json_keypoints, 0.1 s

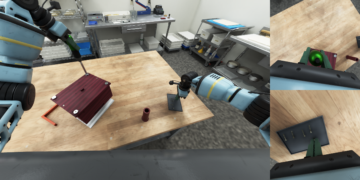R 566 -332 775, -1 0 -100, 97 -24 -1, 2. L 644 305 1138, 37 -20 -90, -50 -87 -1, 32. Base. Camera 170 -1 1350, 64 -1 -76, -1 -100 0
{"right": {"points": [567.1, -332.2, 895.4, 555.8, -329.3, 775.5, 576.8, -334.5, 775.3]}, "left": {"points": [598.6, 329.4, 1247.0, 630.4, 282.2, 1138.1, 656.6, 327.6, 1138.8]}, "base": [0.0, 0.0, 0.000]}

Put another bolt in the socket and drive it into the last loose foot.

{"right": {"points": [567.7, -332.0, 895.1, 557.0, -329.3, 775.2, 576.4, -334.1, 775.0]}, "left": {"points": [600.1, 329.8, 1241.5, 639.5, 296.3, 1132.8, 649.5, 313.6, 1132.9]}, "base": [0.0, 0.1, 0.000]}
